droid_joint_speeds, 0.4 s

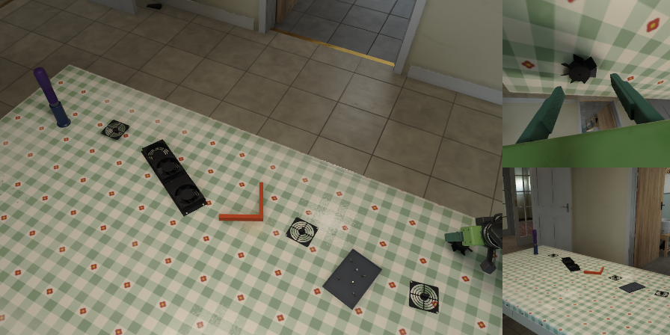R joints -9 51 96 -44 42 125, 921 29 52, 7 -46 -89, 99 16 0, 82. Torso joints 605. Base. Camera 1448 673 1084, 7 -62 -78, -99 -11 0

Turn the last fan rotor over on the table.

[-0.14, 0.11, 0.03, -0.55, 0.31, 0.57, 0.21, 0.000, 0.000, 0.000, 0.000]
